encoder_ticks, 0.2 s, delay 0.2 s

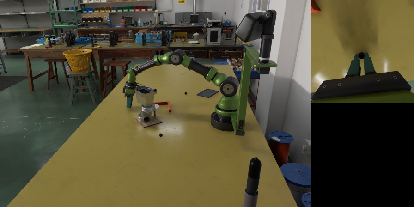R joints 15 59 -2 57 -12 64 -36, 587 -158 26, 17 0 -98, 0 100 0, 16. Camera 173 1244 648, 16 -91 -39, -99 -16 -4
2220,2721,2025,2692,1913,2778,1635,16

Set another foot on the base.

2204,2650,2019,2722,1897,2827,1633,0
